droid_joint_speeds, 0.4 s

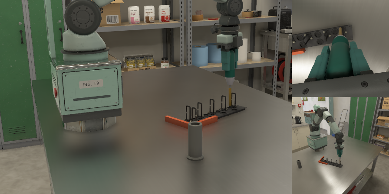R joints 9 45 9 94 -8 39 71, 536 -52 170, 4 2 -100, 92 38 5, 36. Camera -203 -1332 449, 29 92 -26, 95 -31 -3

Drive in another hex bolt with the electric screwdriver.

[0.00, 0.03, -0.01, -0.01, 0.00, -0.02, 0.00, 0.72]
